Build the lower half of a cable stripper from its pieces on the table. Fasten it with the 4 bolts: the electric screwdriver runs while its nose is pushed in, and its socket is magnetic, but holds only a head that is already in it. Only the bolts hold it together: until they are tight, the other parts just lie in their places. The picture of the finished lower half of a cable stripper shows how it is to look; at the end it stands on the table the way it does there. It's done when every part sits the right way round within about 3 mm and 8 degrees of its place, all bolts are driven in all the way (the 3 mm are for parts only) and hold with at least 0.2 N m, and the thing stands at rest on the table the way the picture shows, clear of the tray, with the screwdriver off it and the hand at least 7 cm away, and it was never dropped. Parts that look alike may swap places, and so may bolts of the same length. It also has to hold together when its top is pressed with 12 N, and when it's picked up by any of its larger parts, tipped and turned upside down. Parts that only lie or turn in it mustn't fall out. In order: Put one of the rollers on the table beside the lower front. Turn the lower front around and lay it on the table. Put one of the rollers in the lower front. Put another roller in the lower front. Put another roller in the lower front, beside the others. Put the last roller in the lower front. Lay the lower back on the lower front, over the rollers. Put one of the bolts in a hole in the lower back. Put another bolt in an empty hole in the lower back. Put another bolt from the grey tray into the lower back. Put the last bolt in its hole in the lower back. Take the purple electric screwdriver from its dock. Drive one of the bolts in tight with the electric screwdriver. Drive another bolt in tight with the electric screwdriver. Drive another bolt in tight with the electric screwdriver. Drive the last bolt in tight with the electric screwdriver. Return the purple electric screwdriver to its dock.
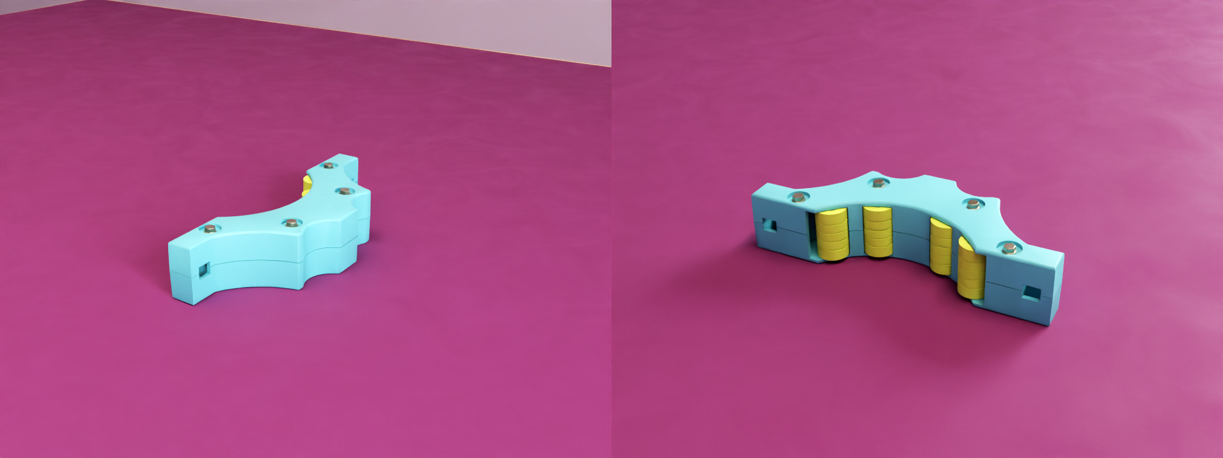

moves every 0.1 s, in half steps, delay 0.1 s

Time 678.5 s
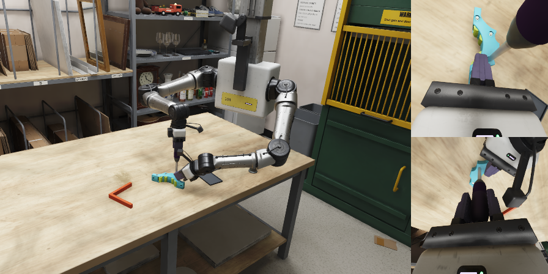C522 R479653600498600503525503403029e434613665 L479687592430562536542496591000e592647586

hold
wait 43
R501512504
R501502504
R501488506
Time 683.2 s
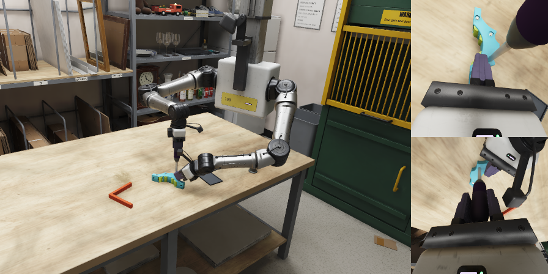C522 R479653600498600503525503403029e434613665 L479687592430562536542496591000e592647586

R501468506
R501456504
R502458500
R502476500
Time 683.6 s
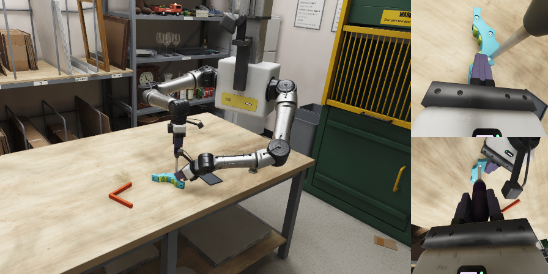C522 R479647600498600503525503403029e434610665 L479687592430562536542496591000e592647586

R502488500 L502512500
L500508498
L500504498
L501498496
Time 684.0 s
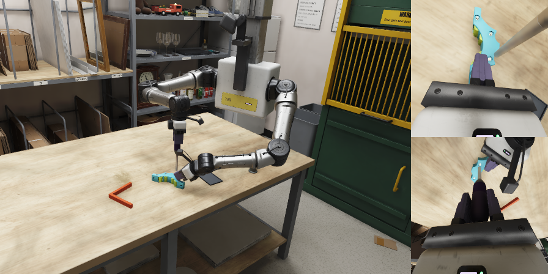C522 R479644600498600503525503403029e434608664 L479687591430562536542495591000e591646586

L507492495
L513484492
L522478485
L529472479
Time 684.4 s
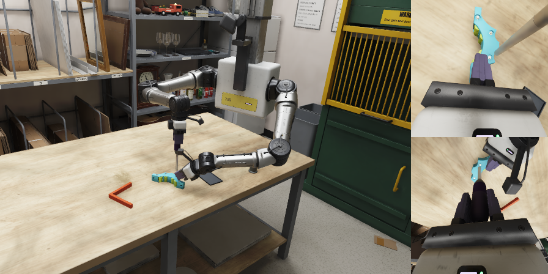C522 R479644600498600503525503403029e434608664 L480685590431563536542495591000e593645585

L537466479
L541460477
L542458473
L540460473
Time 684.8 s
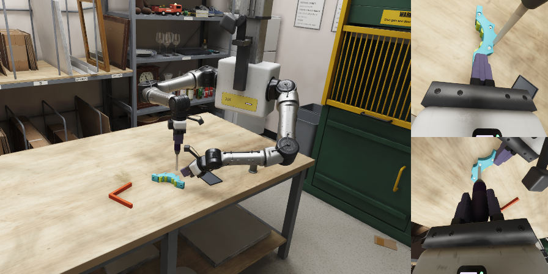C522 R479644600498600503525503403029e434608664 L488678586431563535542495591000e601642582

L533464476e534478484
L527470481
L520478488
L511488493
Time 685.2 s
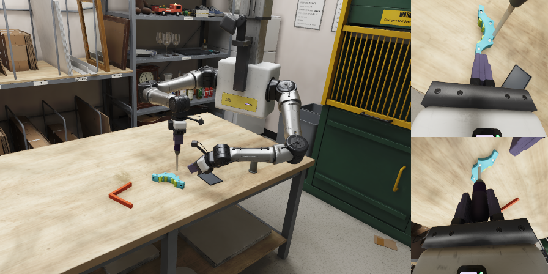C522 R480644600498600503525503403029e434608664 L495670581431563535542495591000e608637579

L504496499
hold
L500500500
hold
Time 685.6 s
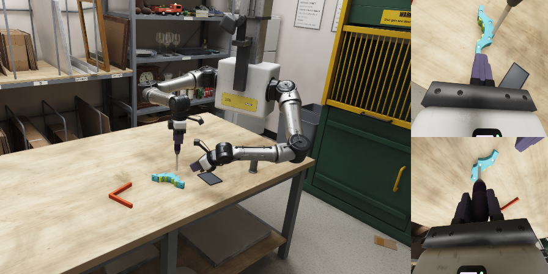C522 R479644600498600503525503403029e434608664 L497668580431563536542495590000e610636578

hold
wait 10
B500500507
B500500522
B500500539
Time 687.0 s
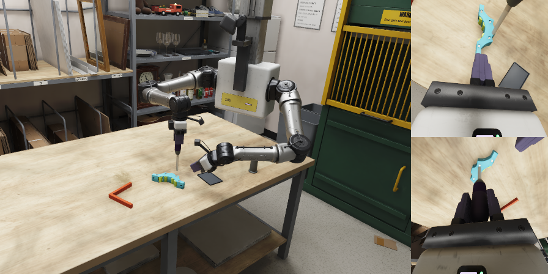C522 R481644599498600503527503404029e434608664 L498668579430563535541495591000e611636579

B500500553
B500500562
B500500566
B500500564
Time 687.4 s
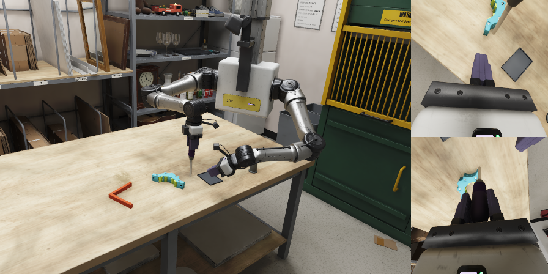C522 R499644587497600503542503409029e441608645 L520668570426563523525495597000e628636587

B500500557
B500500545
B500500529
B500500512
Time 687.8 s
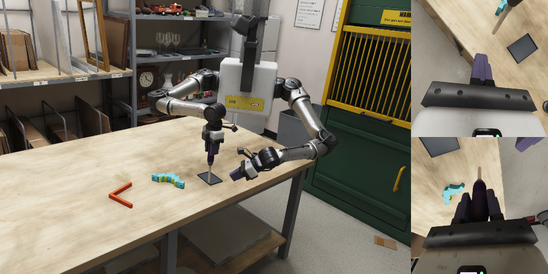C522 R518644578497600502556503417029e452608624 L541668564423563511510495599000e647636600

hold
hold
hold
hold
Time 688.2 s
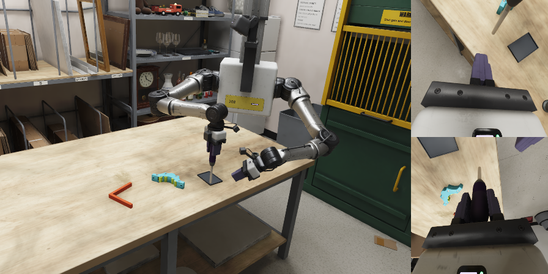C522 R519644577497600502557503418029e454608622 L542668564423563510509495599000e649637601

hold
hold
hold
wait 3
R505498507500494500500
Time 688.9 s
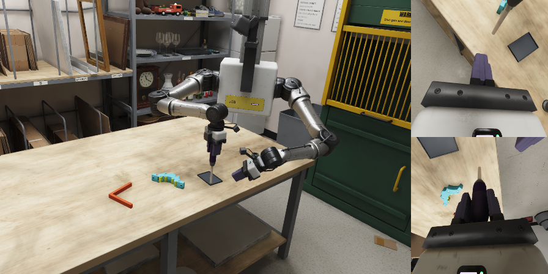C522 R519644577497600502557503418029e454608622 L542668564423563510509495599000e649636601

R512496516500482500500
R526490530500464500500
R543482544500448500500
R557476558500430500500
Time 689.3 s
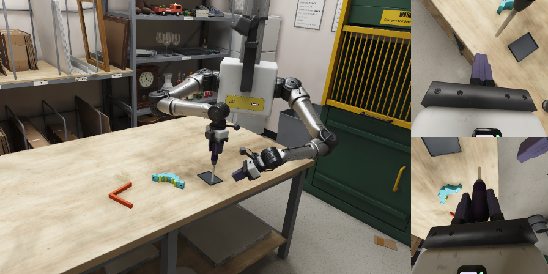C522 R521643581497600502568503427029e454608622 L542668564423563510509495599000e649636601

R568474569500416500500
R573474574500410500500
R573474576500408500500
R575474578500408500500
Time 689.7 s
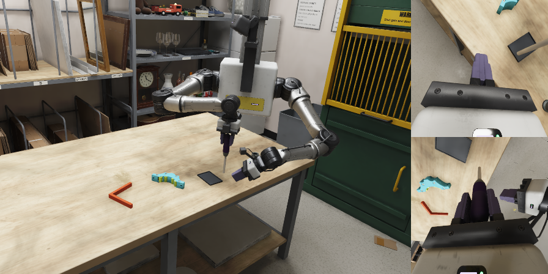C522 R533638594496600499597503478029e459605618 L542668564423563510509495599000e649636601

R574476580500408500500
R572476582500408500500e560474473
R570478584500408500500e560454475
R568476583500408500500 Le500502500
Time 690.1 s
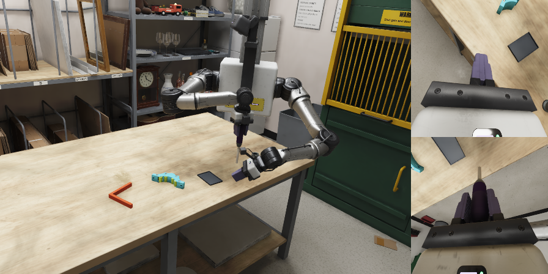C522 R548633609498600496589504546029e471602612 L542668564423563510509495599000e649636601

R569474579500408500500e577474478
R567478577500412500500 Le502508496
R566482571500418498500e583486484
R553502561502432498500
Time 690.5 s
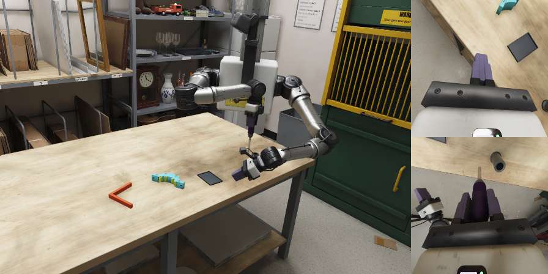C522 R563627624500600495539504592029e488595608 L542668564423563510509495599000e648636602

R540504547500450498500
R524514529500470500500
R512514514500486500500
R504512502
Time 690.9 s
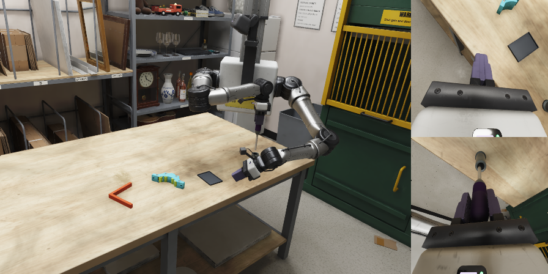C522 R573629634503600496501504600029e500596606 L542668564423563510509495599000e649636602

hold
R500500500500500500500
hold
hold
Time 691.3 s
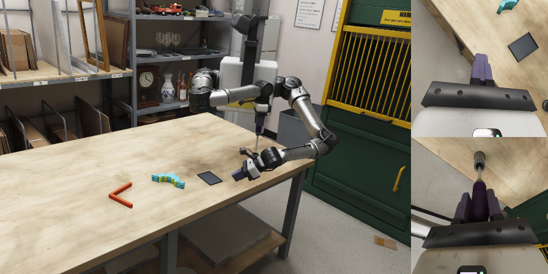C522 R574631634503600496499504600029e501597606 L542668564423563510509495599000e649636602

hold
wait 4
R500502498
R500506498
R502514498
